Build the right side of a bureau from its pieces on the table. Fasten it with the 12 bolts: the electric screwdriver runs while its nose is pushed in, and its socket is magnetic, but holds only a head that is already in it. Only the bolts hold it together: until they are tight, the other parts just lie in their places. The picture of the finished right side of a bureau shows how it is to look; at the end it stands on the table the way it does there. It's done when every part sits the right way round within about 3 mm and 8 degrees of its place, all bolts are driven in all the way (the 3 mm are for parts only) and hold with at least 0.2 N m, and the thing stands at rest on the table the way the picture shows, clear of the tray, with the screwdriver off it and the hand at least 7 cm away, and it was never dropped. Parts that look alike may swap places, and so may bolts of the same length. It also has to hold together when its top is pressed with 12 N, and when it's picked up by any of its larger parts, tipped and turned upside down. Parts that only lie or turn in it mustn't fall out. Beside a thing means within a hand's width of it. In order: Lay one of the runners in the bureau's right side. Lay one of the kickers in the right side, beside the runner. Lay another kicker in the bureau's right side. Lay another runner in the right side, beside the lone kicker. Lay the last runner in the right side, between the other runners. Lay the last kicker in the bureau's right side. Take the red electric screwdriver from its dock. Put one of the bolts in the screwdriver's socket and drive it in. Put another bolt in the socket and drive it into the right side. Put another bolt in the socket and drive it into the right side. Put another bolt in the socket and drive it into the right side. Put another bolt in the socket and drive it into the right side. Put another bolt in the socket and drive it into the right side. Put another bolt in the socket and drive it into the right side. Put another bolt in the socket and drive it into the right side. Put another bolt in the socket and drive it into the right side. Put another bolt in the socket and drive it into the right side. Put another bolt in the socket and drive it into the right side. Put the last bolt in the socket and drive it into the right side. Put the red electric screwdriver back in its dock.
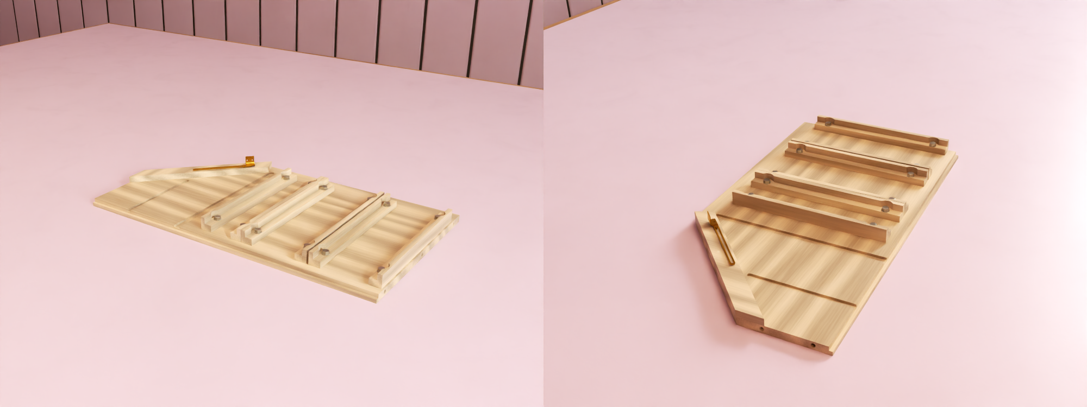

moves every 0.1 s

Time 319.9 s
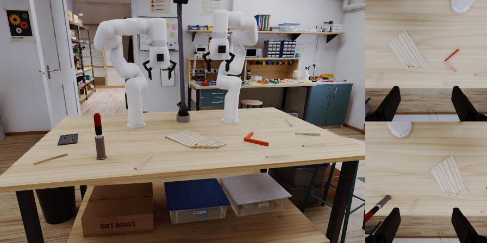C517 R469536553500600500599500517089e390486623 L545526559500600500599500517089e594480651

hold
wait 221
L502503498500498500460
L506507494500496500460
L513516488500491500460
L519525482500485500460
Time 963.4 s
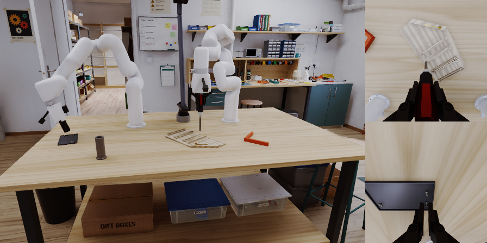C517 R331609566527596510464500593008e385489611 L523569564501600500401501483028e559485662

hold
hold
hold
hold
hold
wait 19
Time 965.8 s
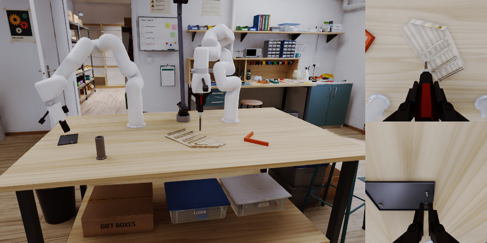C517 R331609566527596510464500593008e385489611 L523569564501600500401501483028e559485662

hold
hold
hold
hold
hold
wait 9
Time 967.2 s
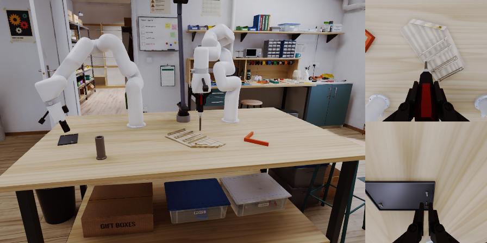C517 R331609566527596510464500593008e385489611 L523569564501600500401501483028e559485662

hold
hold
hold
R500501500 L500500500
R500504500 L500502499
R500508500 L500504498
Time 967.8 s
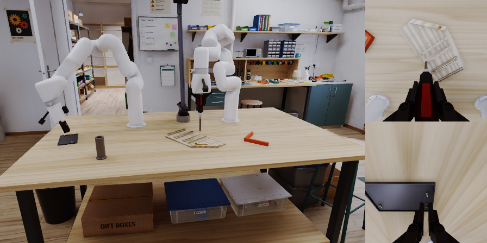C517 R331610566527596510464500593008e384489611 L523570563501600500401501483028e559485661

R501512500 L500504497
R501512500 L500504498
R500509500 L500504499
R499505500500500500503 L500504499
R500503500500500500503 L500503500
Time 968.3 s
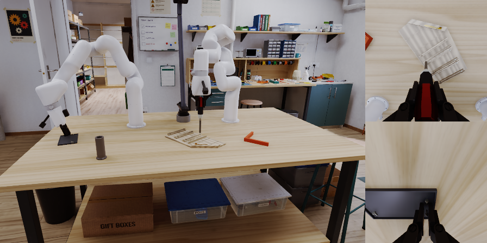C517 R331615566527596511464500593009e381491611 L523572562501600500401501483028e560484659

R500502500500500500503 L500502500
R500502501500500500496 L500501500
R500502502 L500500499
L501500499
R499501501500500502500 L502500500
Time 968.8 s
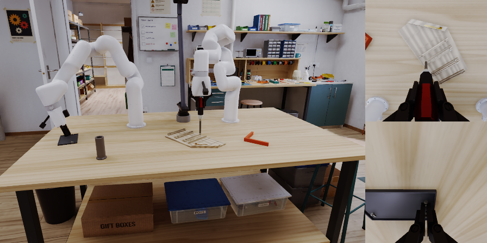C517 R331615566527596510464500593003e381491611 L523573562501600500401501483028e560484659

R498501499498500506500
R498501499496500509500 L499500501
R499502499496500510500
R500501498496500509500 L498499500
R501501497497500508500 L499499498
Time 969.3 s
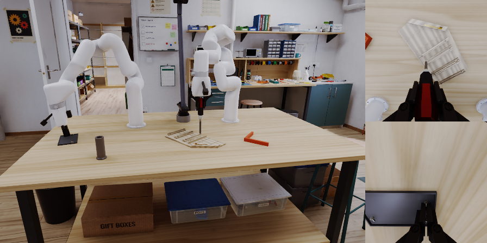C517 R330616566512599504464500593005e386488612 L523573562501600500401501483028e560484659

R502501498497500507500 L500499498
R502501498497500507500 L502499500
R501501499497500507500
R501501498 L500500502
R501501499500500501495 L499500501
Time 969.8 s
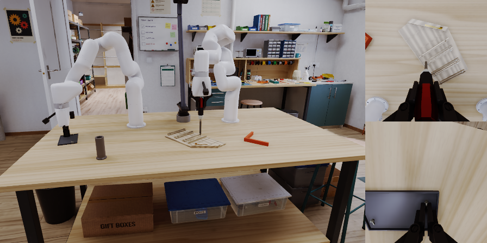C517 R331616565502600501464500593005e391486612 L523573563501600500401501483028e560484659

R500501500 L499500500
L500500498
R500498500
R500501500
hold
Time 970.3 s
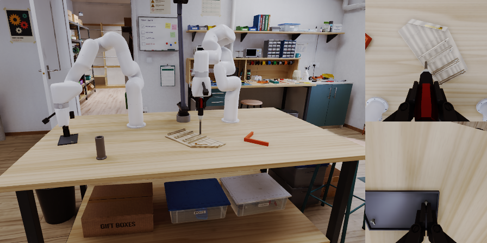C517 R331616565502600501464500593002e391486612 L523573562501600500401501483028e560484658

hold
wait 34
R500500500
R500498501 L500501500
R501494501 L500503500
R502487500500499500500 L500504501
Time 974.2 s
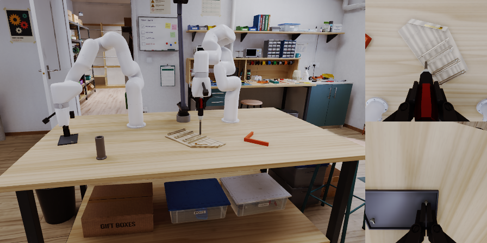C517 R331615565502600501464500593002e391485612 L523574562501600500401501483028e560484658

R506481498500496499500 L500504501
R517479495500491497500 L500504500
R530481491500485496500 L500506501
R542486487500479494500 L500506501
R549490484499475492500 L500506501
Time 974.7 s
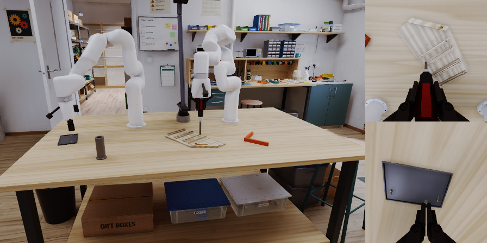C517 R343606561507600502445502584002e405481611 L523575562501600500401501483028e560484657

R552493483498473491500
R552493482497472492500 L501505501e497502502
R552492483497473492500e529498497
R554492484496473491500
R553491485495473491500
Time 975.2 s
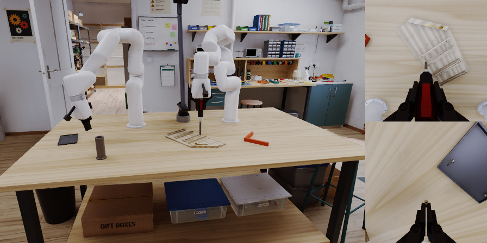C517 R370602553519598504413515547002e422479608 L523576562501600500401501483028e559484658

R552492483495473491500
R552492481494473491500e515501505 L500505501
R552493482494474490500
R552492482493474490500
R552493484492474490500 L501505501
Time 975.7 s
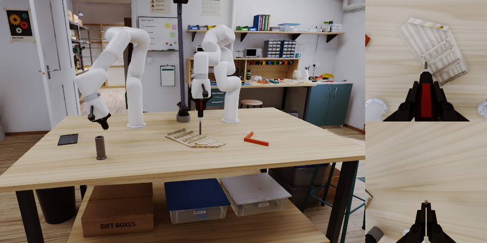C517 R398597543532595506405532499002e431480610 L523576562501600500401501483028e559484657

R552495492491474490500e510501508
R552497501490475490500
R553501509490475490500
R552504515489476490500e517503519
R551506518489476490500 L500505501
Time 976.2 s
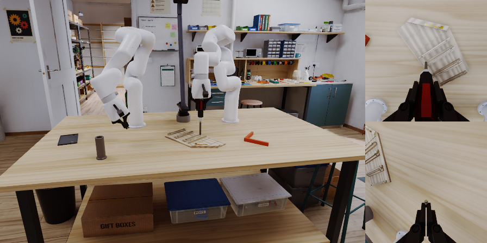C517 R425597545544589508424542451002e440481617 L523576562501600501401501483028e559484657

R551506519488476490500
R552507520487476490500e508504521
R552507521487477490500
R551506520487478489500
R551505519486478489500e498502518
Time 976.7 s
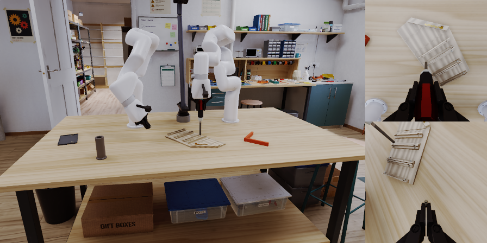C517 R453600555555583509460537416002e445483628 L523576562501600501401501483028e559484657

R551505518485478489500 L500505501
R550505517484478490500e491499509
R552507519484479489500
R551508520484480489500
R545509518485483491500e490495489 L500505501
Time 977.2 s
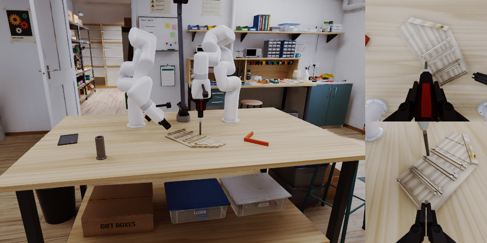C517 R479604565566574512502514401002e441483631 L523576562501600500401501483028e559484657

R535511514488487493500
R522516509492492495500
R511518504 L500505501
R504516501499499499500
R501511500
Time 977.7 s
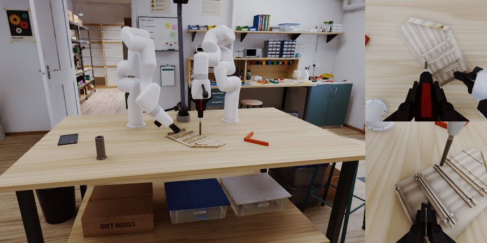C517 R490612569570570512517500401002e432480612 L523576562501600500401501483028e559484657

R500508499 L500505501
R500505500
R499503499
R499503500
hold
